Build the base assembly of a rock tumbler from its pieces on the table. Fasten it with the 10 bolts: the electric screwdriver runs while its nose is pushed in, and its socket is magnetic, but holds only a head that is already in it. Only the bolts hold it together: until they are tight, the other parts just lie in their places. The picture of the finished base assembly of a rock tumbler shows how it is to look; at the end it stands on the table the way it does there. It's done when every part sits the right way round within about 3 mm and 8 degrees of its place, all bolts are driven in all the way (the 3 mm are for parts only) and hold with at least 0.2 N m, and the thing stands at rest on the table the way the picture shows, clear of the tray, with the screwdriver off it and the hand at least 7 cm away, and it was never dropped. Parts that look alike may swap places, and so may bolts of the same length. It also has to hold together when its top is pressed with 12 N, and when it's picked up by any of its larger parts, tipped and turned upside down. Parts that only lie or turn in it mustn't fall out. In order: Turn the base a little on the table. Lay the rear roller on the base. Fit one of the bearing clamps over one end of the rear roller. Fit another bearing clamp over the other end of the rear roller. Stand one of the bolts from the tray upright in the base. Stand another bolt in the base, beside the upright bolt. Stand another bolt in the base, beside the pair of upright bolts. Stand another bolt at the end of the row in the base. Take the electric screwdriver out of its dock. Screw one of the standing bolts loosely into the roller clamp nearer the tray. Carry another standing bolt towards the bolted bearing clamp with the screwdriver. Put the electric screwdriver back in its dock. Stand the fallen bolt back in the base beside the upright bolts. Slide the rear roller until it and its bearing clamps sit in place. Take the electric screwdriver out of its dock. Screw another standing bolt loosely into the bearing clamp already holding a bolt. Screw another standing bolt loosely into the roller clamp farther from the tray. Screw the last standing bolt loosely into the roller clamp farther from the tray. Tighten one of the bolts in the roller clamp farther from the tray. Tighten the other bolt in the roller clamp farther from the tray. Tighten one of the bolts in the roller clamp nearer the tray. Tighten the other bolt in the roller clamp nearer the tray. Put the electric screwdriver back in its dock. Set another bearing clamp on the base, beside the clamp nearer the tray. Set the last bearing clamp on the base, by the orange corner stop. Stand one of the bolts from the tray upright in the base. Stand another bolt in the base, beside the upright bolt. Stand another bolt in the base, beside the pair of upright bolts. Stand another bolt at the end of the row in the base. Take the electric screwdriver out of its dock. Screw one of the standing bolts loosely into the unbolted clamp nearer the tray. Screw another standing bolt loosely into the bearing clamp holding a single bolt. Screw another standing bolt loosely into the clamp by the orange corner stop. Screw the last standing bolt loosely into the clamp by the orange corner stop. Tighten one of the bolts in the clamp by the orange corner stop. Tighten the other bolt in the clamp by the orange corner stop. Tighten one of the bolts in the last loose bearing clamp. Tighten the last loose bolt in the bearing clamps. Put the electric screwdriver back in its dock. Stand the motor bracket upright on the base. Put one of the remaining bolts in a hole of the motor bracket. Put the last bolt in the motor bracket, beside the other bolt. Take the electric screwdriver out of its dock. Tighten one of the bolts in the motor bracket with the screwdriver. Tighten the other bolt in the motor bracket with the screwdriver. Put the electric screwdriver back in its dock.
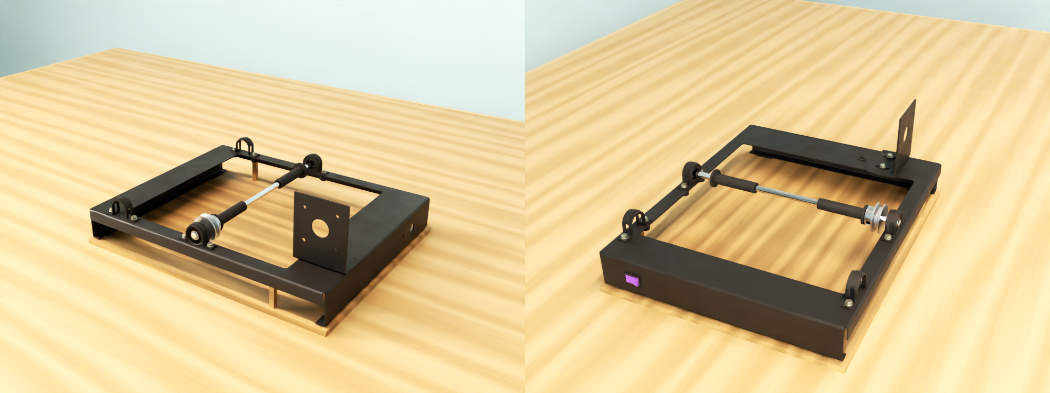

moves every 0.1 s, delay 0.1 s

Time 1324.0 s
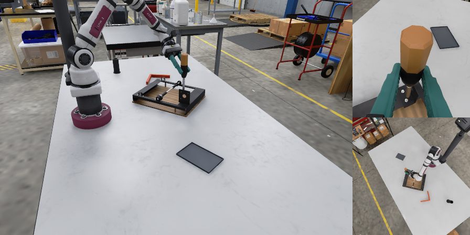C532 R510595502547556432418500443030

R500514501
R500512501
R500510501
R500508500
R500506500
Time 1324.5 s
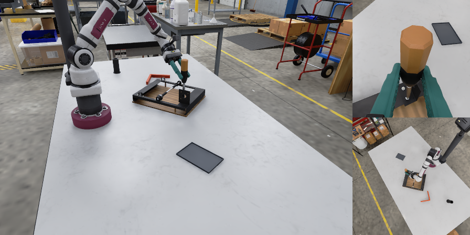C532 R510601502547555431418500443030

R500504500
hold
hold
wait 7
R500500501
R499500501
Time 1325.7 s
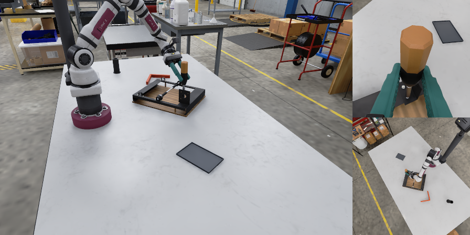C532 R510604502547556432418500443030

R499499501
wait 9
R500500500
hold
R500500500
R500500500
hold
R500500500
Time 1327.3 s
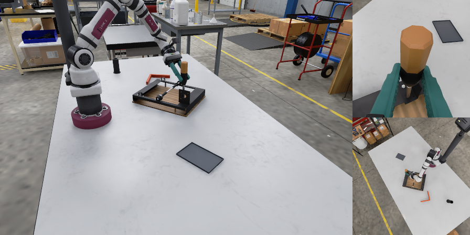C532 R510604502547556432418500443030

hold
R500500500
hold
R500500500
R499501500
hold
